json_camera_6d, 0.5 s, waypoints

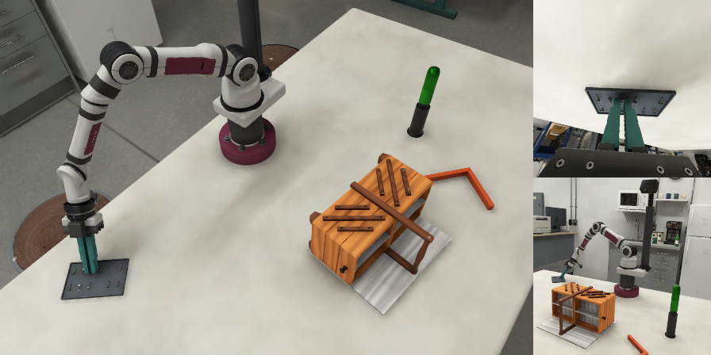R -430 221 1016, 3 96 29, 100 -2 -6, 6. Camera 921, -6 -63 -78
{"arm": {"position": [-0.430, 0.221, 1.016], "rotation": [0.052, -0.293, 0.955, 0.998, -0.016, -0.059], "gripper": 0.006}}

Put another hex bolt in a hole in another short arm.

{"arm": {"position": [-0.424, 0.213, 1.002], "rotation": [0.064, -0.290, 0.955, 0.997, -0.013, -0.071], "gripper": 0.003}}
